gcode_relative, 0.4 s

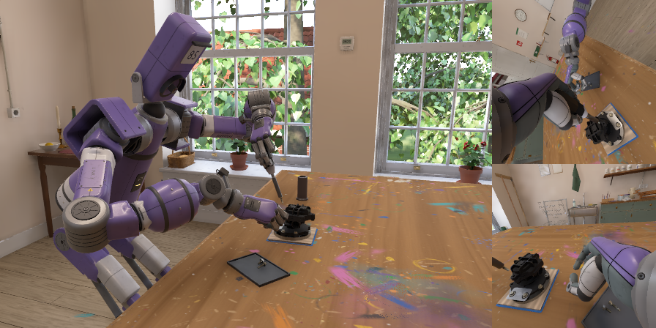R 535 -86 851, 17 64 -75, 99 -8 15, 2, tips 18 34 106, 18 60 107, 6 43 74, -10 40 66. L 475 67 988, 41 -1 -91, -1 100 -1, 20, tips 15 -29 124, 24 -66 125, 6 -62 124, -10 -43 56. Base. Camera 816 -1068 1256, -34 91 -22, 94 34 -1

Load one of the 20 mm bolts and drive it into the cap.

T1 G91 G1 X-5.8 Y-36.0 Z-19.8 A-15.1 B2.1 C3.7 S2.3
T2 G91 G1 X1.7 Y-0.2 Z-12.5 A0.9 B-0.9 C-0.5 S5.6
